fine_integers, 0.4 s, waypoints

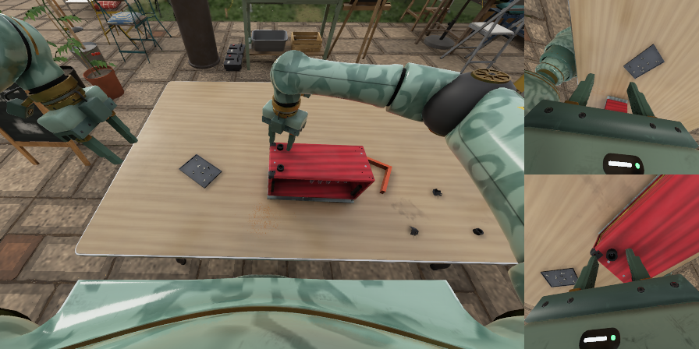R 522 -58 181, 0 0 -100, -52 -85 0, 50. L 417 328 273, -9 -22 -97, 99 -6 -8, 60. Base. Head 0 57. Camera 142 0 585, 54 0 -84, 0 -100 0
52180,-5783,18123,-30221,8509,62,4998,41691,32780,27294,21932,20899,-3327,5955,0,0,0,5,9963

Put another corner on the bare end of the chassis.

52101,-5756,20806,-30224,8508,71,5600,41656,32790,27308,21933,20898,-3320,5955,-10,15,-3,9,9962
